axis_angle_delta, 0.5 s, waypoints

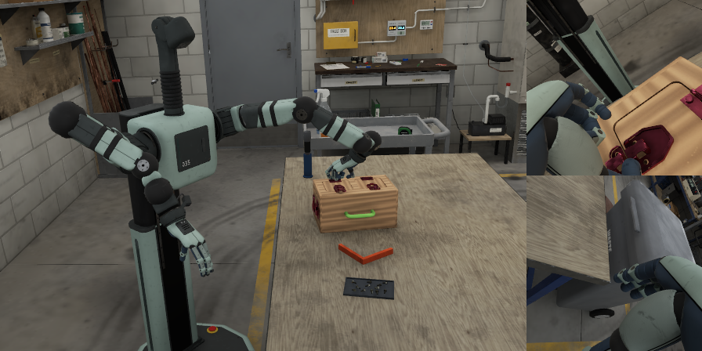R 482 -332 242, 0 0 -100, 100 0 0, 81, tips 13 -10 103, 18 89 104, 3 89 105, -11 90 102. L 391 468 193, -23 24 -94, 72 70 0, 30, tips 13 -10 91, 13 -69 92, 5 -36 62, -9 -34 55. Base. Camera 1387 -1083 892, -62 70 -34, 76 65 -5

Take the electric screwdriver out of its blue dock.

right position: 0.0 0.0 0.0; rotation: 1.00 0.06 0.03 0.2; thumb: 0.0 0.0 0.0
left position: 0.0 0.0 1.1; rotation: 0.29 0.95 -0.08 0.1; gripper: 3.0; thumb: 0.0 0.1 0.0; index: 0.0 0.0 0.0; middle: 0.0 0.0 -0.1; ring: 0.0 0.0 0.0
base: 0.0 0.0 0.0
